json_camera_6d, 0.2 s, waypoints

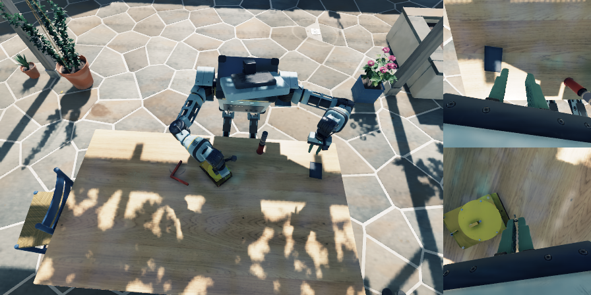R 22 152 1338, 27 48 84, 49 68 -54, 6. L 509 20 1317, -2 62 78, -95 -25 18, 30. Base. Camera 2187, 0 -50 -86
{"right": {"position": [0.022, 0.152, 1.338], "rotation": [0.828, -0.559, 0.053, 0.493, 0.680, -0.543], "gripper": 0.006}, "left": {"position": [0.509, 0.020, 1.317], "rotation": [-0.305, 0.742, -0.597, -0.952, -0.248, 0.179], "gripper": 0.030}, "base": [0.000, 0.000, 0.000]}

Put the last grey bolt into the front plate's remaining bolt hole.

{"right": {"position": [0.016, 0.152, 1.347], "rotation": [0.622, -0.771, 0.139, 0.686, 0.451, -0.571], "gripper": 0.000}, "left": {"position": [0.510, 0.020, 1.318], "rotation": [-0.305, 0.742, -0.596, -0.952, -0.248, 0.179], "gripper": 0.030}, "base": [0.000, 0.000, 0.000]}
